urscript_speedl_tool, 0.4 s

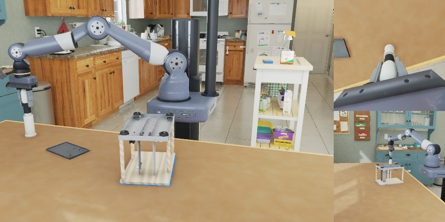R -611 338 1291, 1 100 0, -93 0 37, 35. Base. Camera 484, 0 28 96, 100 0 0

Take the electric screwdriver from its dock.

speedl(in_tool([-0.002, -0.001, -0.131, -0.01, 0.00, 0.00]), a=5)
rq_move(252)
set_base([0.000, 0.000, 0.000])
